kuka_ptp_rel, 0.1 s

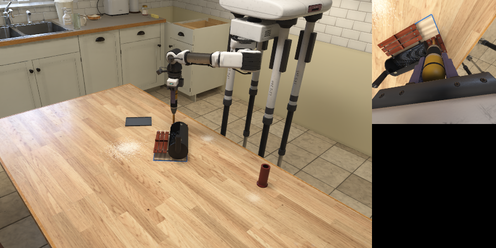R joints -49 104 90 122 77 83 -17, 634 -90 210, -1 0 -100, -82 -57 0, 36. Torso joints 664. Base. Camera 1571 998 891, -60 -63 -50, -74 67 4

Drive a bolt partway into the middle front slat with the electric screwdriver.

PTP_REL {A1 0.04, A2 0.01, A3 0.01, A4 0.10, A5 0.02, A6 -0.02, A7 -0.14}
GRIP(0.0)
